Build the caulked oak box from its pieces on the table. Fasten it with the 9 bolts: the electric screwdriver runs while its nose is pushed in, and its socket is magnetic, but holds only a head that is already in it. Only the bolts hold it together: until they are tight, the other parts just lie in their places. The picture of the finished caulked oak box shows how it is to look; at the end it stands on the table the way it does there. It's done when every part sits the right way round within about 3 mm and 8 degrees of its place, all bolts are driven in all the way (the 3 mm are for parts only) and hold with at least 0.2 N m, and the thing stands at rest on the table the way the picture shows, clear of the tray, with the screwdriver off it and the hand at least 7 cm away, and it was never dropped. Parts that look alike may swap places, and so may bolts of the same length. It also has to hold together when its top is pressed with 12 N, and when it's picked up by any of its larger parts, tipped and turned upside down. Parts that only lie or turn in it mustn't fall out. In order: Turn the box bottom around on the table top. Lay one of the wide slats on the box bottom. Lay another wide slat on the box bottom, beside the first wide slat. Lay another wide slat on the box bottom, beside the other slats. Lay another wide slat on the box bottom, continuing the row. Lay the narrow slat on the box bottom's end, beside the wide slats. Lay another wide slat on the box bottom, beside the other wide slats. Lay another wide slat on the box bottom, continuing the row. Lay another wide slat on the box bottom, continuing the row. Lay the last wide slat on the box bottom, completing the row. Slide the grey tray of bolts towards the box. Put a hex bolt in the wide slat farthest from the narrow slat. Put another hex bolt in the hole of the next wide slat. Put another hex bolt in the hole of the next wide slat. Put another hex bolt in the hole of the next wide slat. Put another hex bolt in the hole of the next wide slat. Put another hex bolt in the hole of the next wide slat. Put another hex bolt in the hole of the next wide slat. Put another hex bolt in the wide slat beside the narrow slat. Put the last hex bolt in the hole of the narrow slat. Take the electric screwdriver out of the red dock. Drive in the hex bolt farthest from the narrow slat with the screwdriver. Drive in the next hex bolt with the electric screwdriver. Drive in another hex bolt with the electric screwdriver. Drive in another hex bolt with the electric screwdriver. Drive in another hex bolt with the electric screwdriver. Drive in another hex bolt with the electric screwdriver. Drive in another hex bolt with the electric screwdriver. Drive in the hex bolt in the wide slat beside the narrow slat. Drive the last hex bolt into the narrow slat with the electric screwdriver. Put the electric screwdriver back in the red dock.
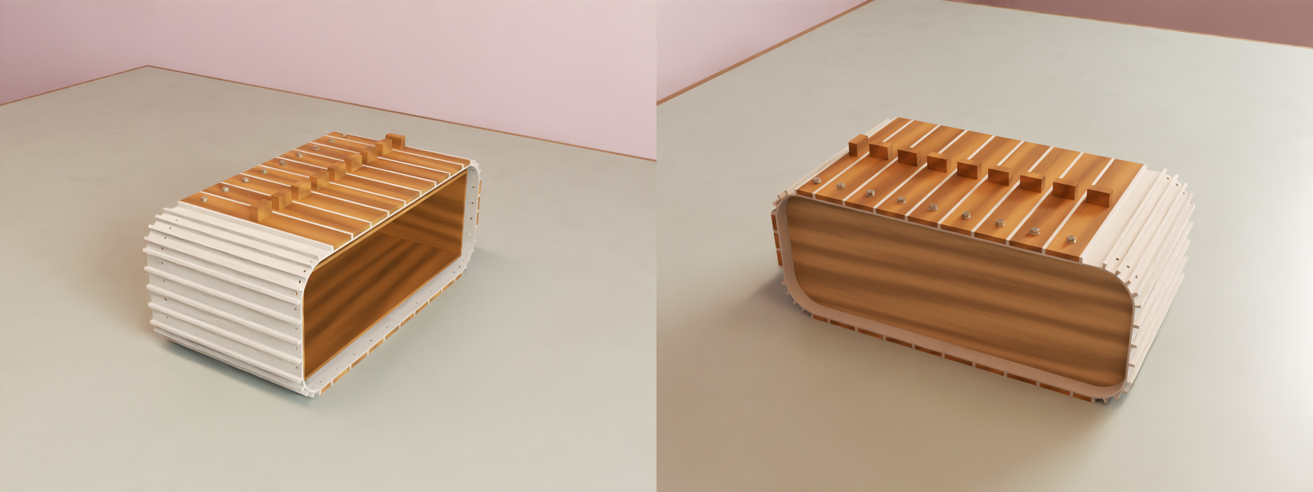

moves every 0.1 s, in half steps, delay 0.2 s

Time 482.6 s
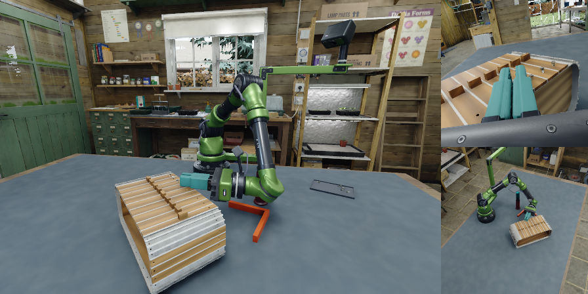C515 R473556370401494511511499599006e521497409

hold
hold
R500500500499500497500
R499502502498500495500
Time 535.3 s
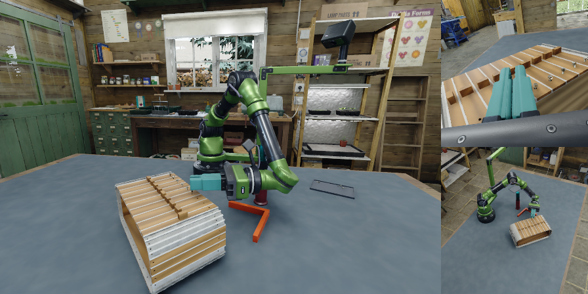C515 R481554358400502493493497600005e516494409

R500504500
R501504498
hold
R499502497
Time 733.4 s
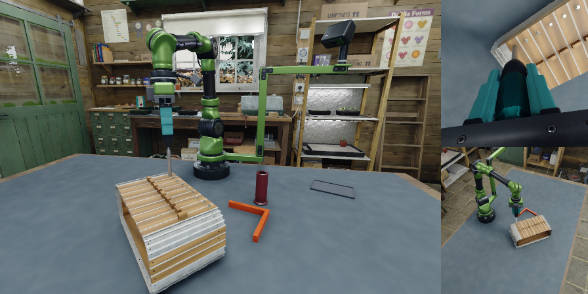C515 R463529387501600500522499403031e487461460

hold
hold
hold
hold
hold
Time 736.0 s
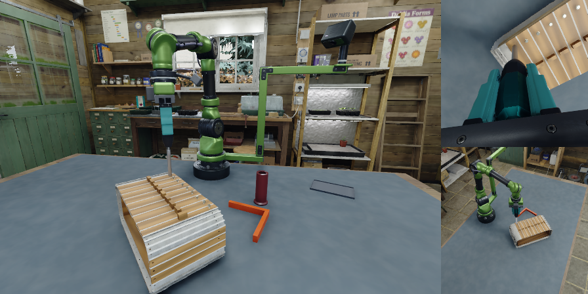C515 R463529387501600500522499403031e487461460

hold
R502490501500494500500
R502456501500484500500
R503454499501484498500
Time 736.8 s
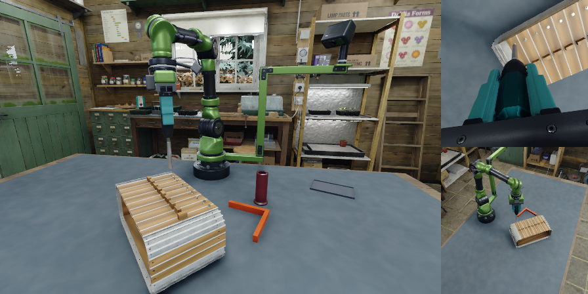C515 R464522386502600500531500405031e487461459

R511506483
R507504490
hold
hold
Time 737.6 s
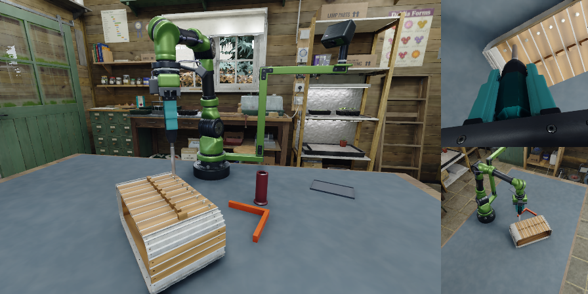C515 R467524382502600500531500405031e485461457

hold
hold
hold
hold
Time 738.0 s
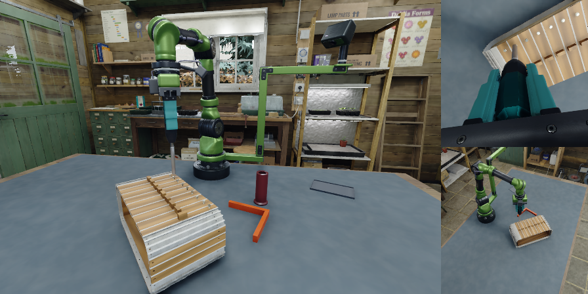C515 R466524382502600500531500405031e485461457

hold
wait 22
R500500500
R498506499
R498510499
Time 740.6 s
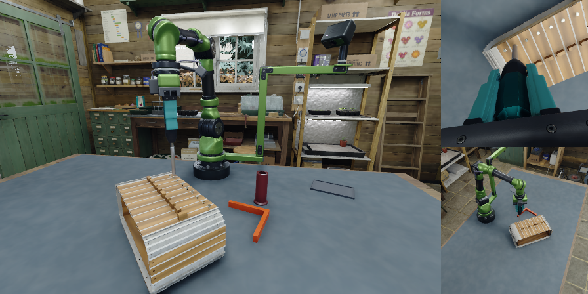C515 R466525382502600500531500405031e485461457

R500512500
R500512500
R500512500
hold
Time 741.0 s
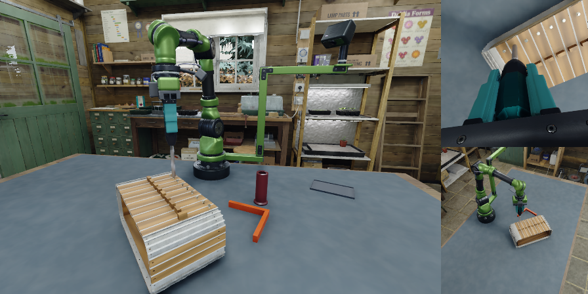C515 R466527381502600500531499405031e485461457

R501510503
hold
R500508500
R500510500
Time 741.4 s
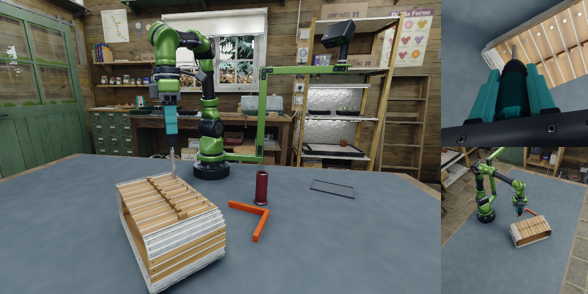C515 R466527382502600500531499405031e485461456

hold
R499510502
R499512502
hold
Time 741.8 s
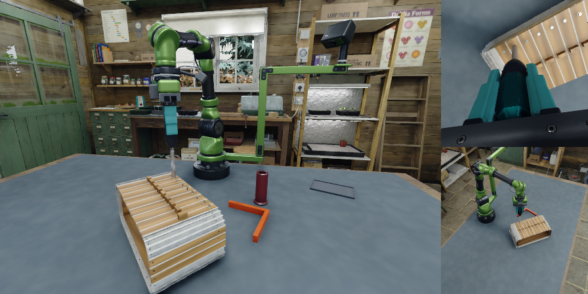C515 R466528381502600500531499405031e485461456

hold
hold
hold
R500512500
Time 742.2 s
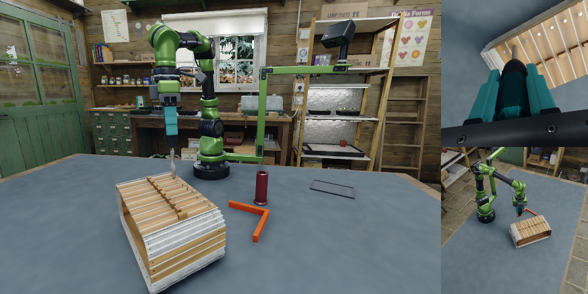C515 R466528382502600500531499405031e485461456

hold
hold
hold
hold
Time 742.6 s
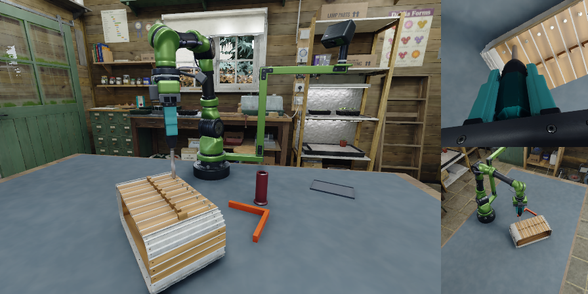C515 R466528381502600500531500405031e485461456

R499512502
hold
hold
hold
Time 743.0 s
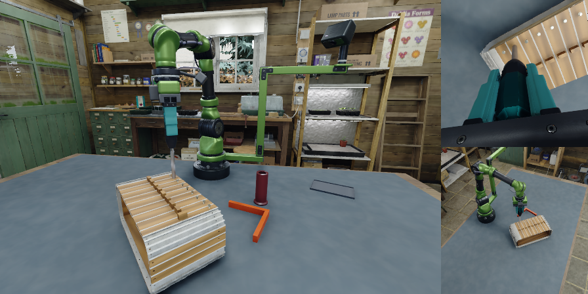C515 R466528381502600500531499405031e485461456

hold
hold
R500512500
hold
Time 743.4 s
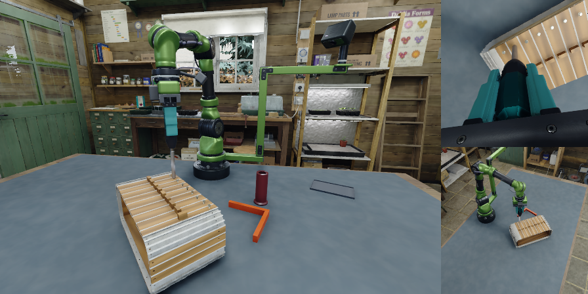C515 R466528381502600500531499405031e485461456

hold
hold
hold
R499512502
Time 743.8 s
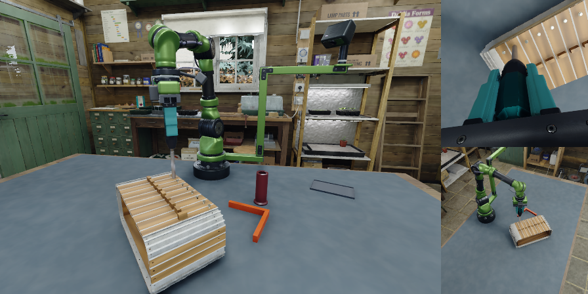C515 R466528381502600500531500405031e485461456

hold
hold
hold
hold
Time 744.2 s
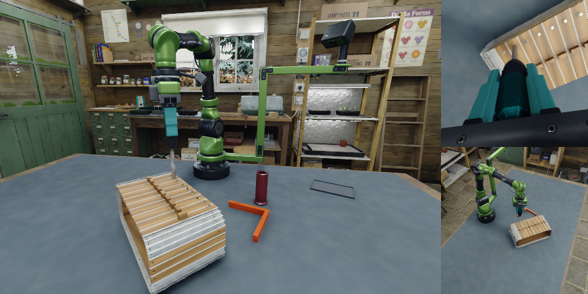C515 R466529381502600500531499405031e485461456

hold
R500512500
hold
hold
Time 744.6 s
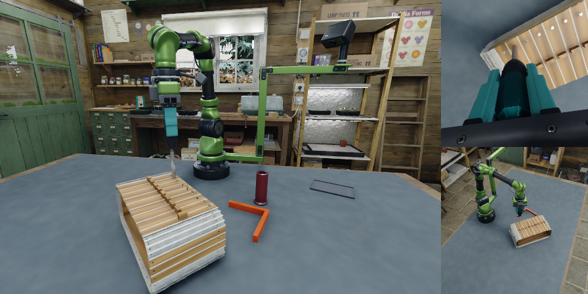C515 R466529381502600500531499405031e485461456

R499512502
hold
hold
hold
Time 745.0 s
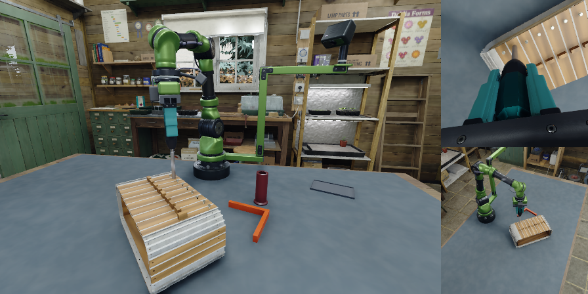C515 R466529381502600500531499405031e485461456

R500512500
hold
R499514502
R499512502
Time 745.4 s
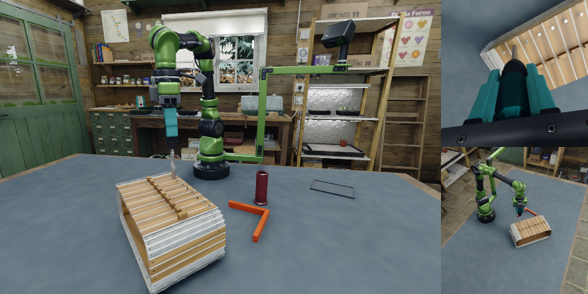C515 R466529381502600500532500405031e485461456

hold
hold
hold
hold
hold
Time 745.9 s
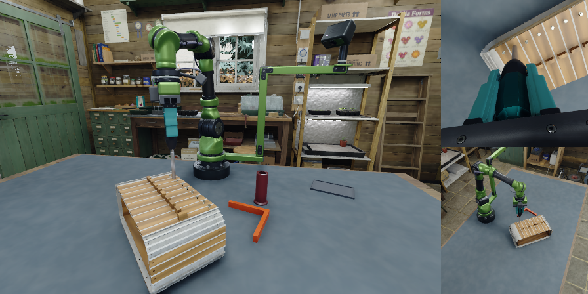C515 R466529381502600500531499405031e485461456

hold
Re511500497
R499510502
R501484503500492500500
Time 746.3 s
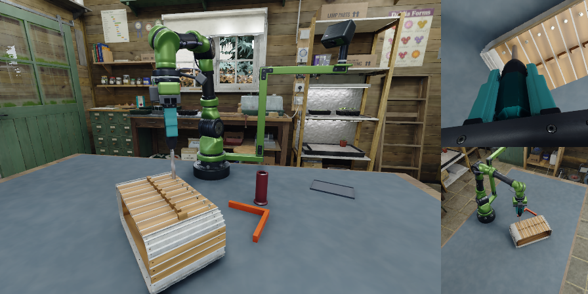C515 R466529381502600500531499405031e486461456

R501452503500484500500
R504456497500486500500
R509482491
R513504484
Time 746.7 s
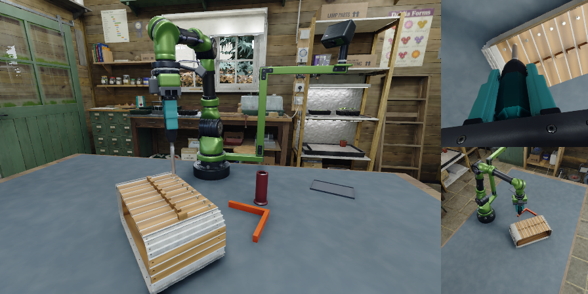C515 R467522381502600500539499408031e487461456

R515510476
R514510478
R513506484
R509502491
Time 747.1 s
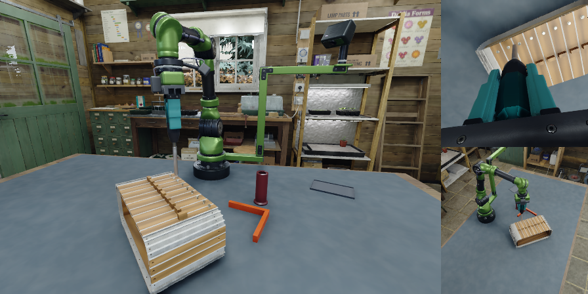C515 R470524377502600500539499408031e486462453

R502500496
hold
hold
hold
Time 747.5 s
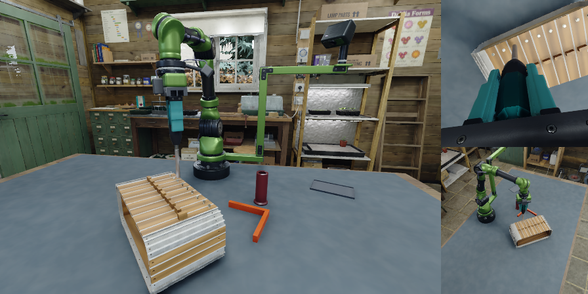C515 R471524376502600500539499408031e486462452

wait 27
R500502500
R500506500
R502510501502500501500
R502510501
R500508500
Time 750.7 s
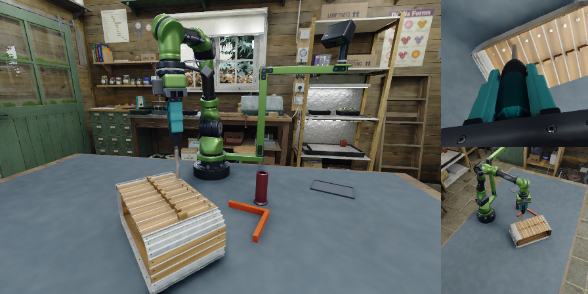C515 R470526376502600500539499408031e486462452

R500508500500500500500
R500508500
R500508500
R499510502
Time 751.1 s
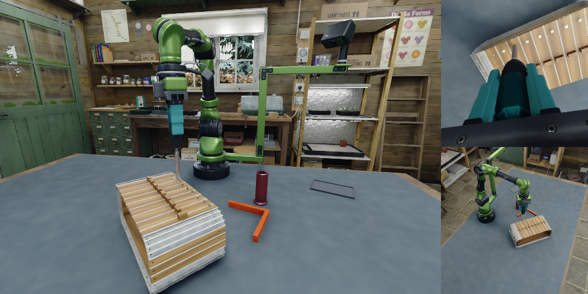C515 R471527376501600500539500408031e486462452

R502510501
R500508500
R500510500
hold
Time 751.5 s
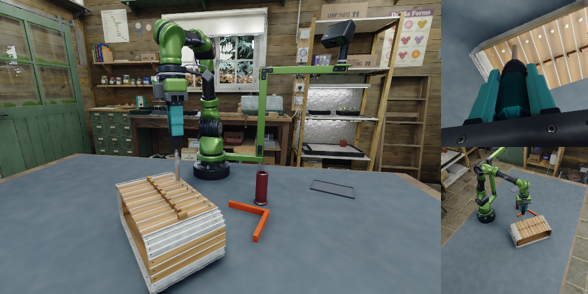C515 R471527376501600500539499408031e486462452

R501510503
R501510503
R500510500
R500510500
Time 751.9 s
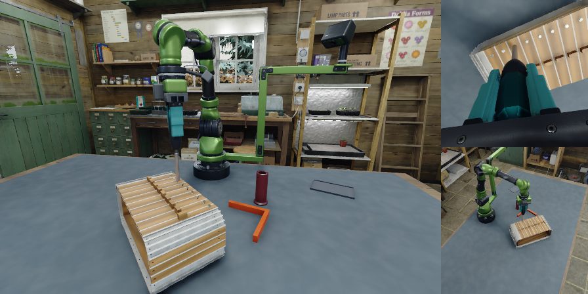C515 R471528376501600500539499408031e486462452

hold
R501512503
hold
hold
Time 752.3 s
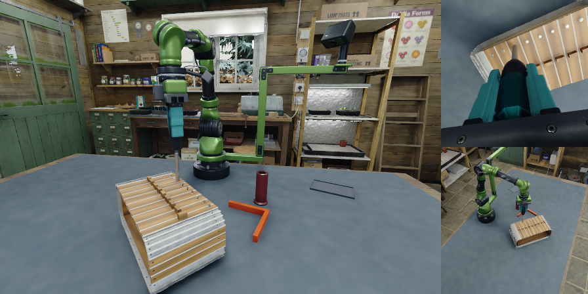C515 R471528376501600500539499408031e486462452

hold
R500512500
hold
hold
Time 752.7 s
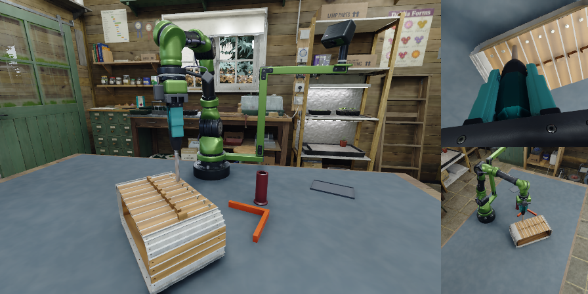C515 R471528376501600500539499408031e486462452

hold
hold
hold
hold
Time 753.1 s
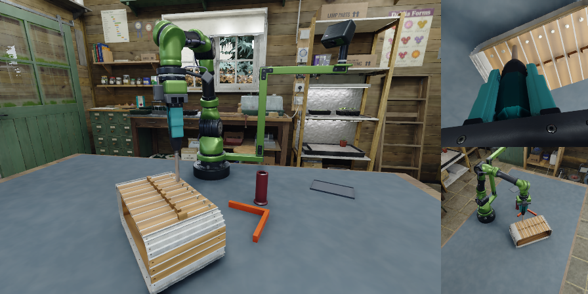C515 R471528376501600500539500408031e486462452

R502512501
hold
hold
R499512502
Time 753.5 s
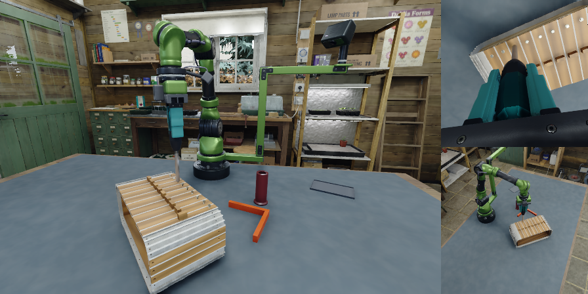C515 R471528376501600500539500408031e486462452

hold
hold
hold
hold
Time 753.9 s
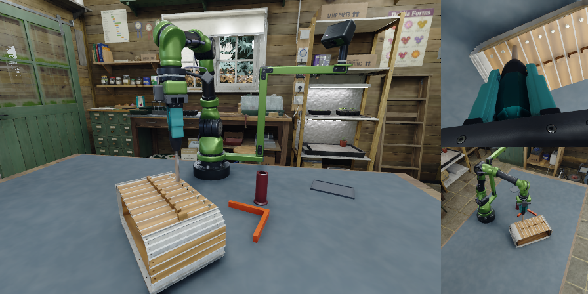C515 R471528376501600500539499408031e486462452

hold
hold
hold
R502512501
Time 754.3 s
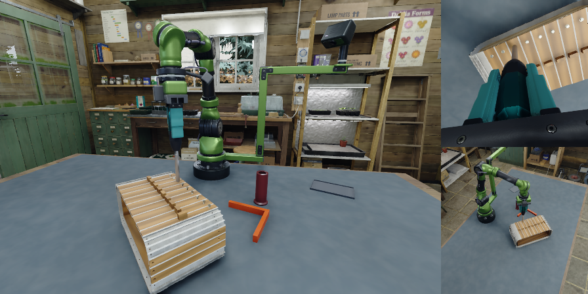C515 R471529376501600500539499408031e486462452

hold
hold
hold
hold
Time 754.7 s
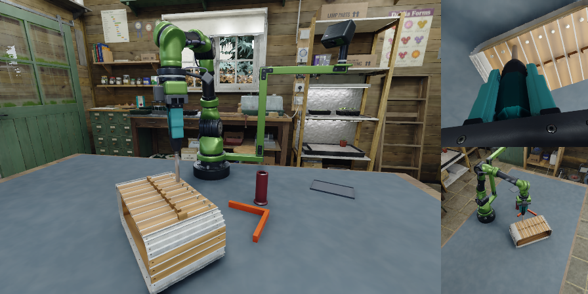C515 R471529376501600500539500408031e486462452

hold
hold
hold
hold
